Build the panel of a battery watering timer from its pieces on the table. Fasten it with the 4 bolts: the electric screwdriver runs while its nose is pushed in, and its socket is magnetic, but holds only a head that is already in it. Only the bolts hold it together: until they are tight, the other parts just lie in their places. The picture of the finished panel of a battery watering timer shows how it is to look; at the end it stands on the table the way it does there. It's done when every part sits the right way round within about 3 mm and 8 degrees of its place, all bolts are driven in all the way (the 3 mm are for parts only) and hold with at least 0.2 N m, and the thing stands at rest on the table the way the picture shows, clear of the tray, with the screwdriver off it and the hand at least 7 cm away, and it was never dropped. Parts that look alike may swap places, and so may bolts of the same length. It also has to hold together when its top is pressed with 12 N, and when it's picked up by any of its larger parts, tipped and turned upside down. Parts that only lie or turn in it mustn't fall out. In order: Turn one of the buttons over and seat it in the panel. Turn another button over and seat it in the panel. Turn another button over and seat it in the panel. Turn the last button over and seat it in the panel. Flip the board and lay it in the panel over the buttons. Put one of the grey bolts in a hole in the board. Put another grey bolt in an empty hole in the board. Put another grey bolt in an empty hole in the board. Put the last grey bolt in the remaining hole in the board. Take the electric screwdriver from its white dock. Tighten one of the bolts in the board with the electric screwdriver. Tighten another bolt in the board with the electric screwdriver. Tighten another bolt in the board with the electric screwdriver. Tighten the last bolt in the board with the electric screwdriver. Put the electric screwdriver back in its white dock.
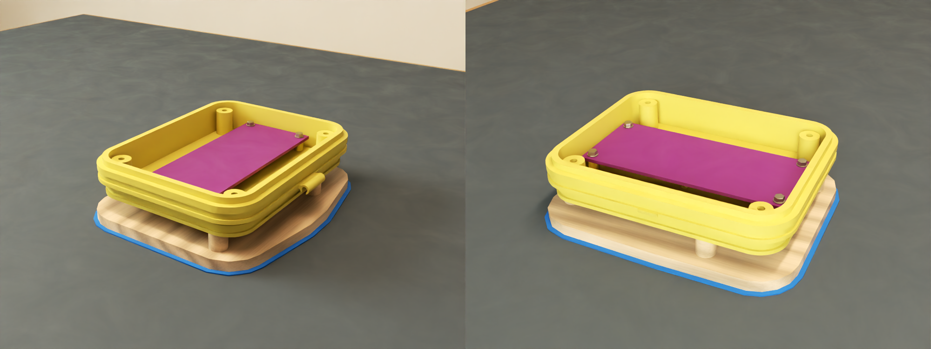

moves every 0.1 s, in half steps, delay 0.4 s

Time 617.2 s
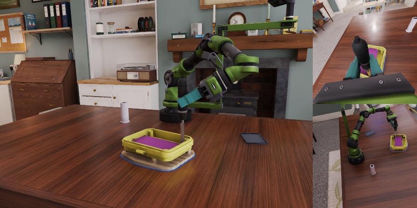C512 R518540445415550517519500598030e556494510

R408486530
R401492535
R403500533
R410508531
R423512527
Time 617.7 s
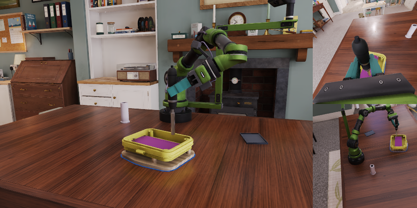C512 R505532449415550517519500598030e549483515

R440516523
R465518513
R482514507
R493510503
R498506500
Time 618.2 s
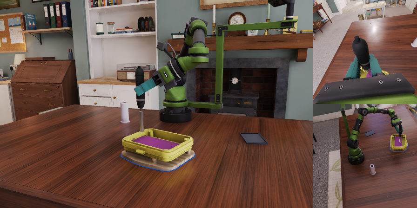C512 R480534458415550517520500598030e540476519

R500502500
R500500500
hold
hold
hold
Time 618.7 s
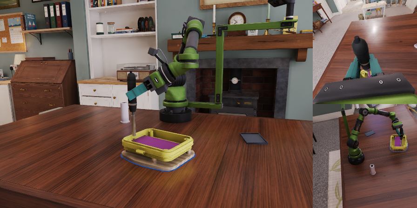C512 R476537459415550517519500598030e539476518

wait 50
R500502498
R501508496
R503510495
R503508496
R500506500
R500504502
R500504502
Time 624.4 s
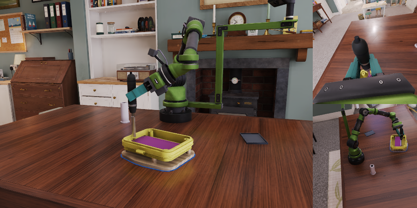C512 R476538458415550517520500598030e540477517

R498504502
hold
R498504500
hold
hold
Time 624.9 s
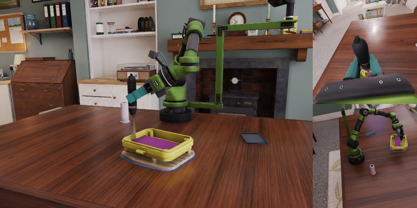C512 R476539458415549517519500598030e540477517

R502504502
hold
hold
R500504500
hold
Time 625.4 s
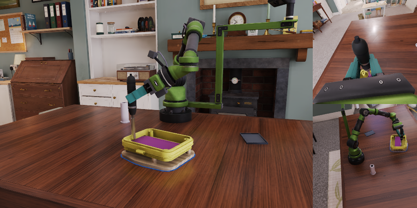C512 R476539458415549517519500598030e540477517

hold
hold
hold
R500506502
R500508502
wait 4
R500504502
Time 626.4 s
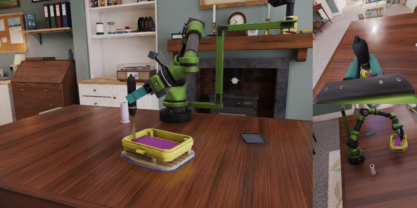C512 R476540458415549517519500598030e540478517

hold
R500506502
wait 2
R500506502
hold
R500508502
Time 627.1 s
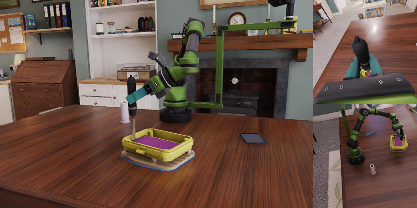C512 R476540458415549517519501598030e540478517

hold
R500506502
hold
hold
hold
hold
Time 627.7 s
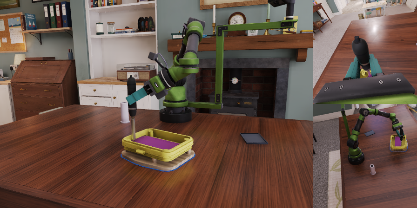C512 R476541458415549517519501598030e540478517

R500506502
hold
hold
R500506502
hold
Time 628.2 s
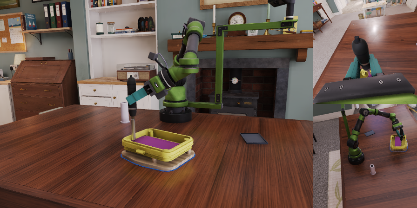C512 R476541458415549516519501598030e540478517

R500506502
R500508502
hold
hold
hold
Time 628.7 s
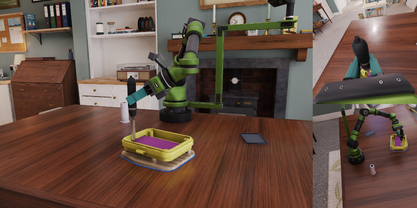C512 R476541458415549516519501598030e540478517

hold
R500506502
hold
R500508502
hold
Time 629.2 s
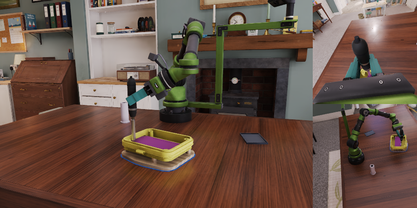C512 R476541458415549516519501598030e540478517

R500506502
hold
hold
hold
hold
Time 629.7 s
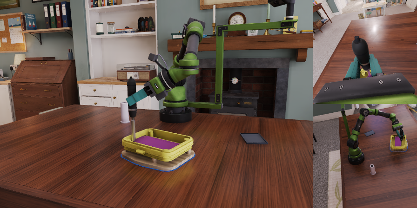C512 R476541458415549517519501598030e540478517

hold
Re486500497
hold
hold
hold
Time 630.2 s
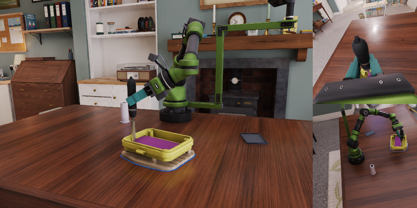C512 R476541458415549516519500598030e540478517

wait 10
R500498502
R500488500
R500480500
R500468500
R498466510498504498500
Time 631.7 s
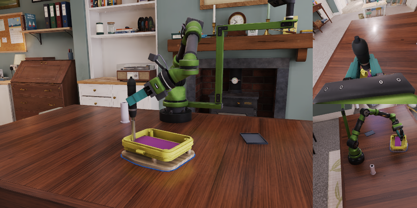C512 R476541458415549517519501598030e538477517

R494468527497510495500
R490470551496516491500
R487472573492524488500
R481474584491530486500
R477478585493534486500
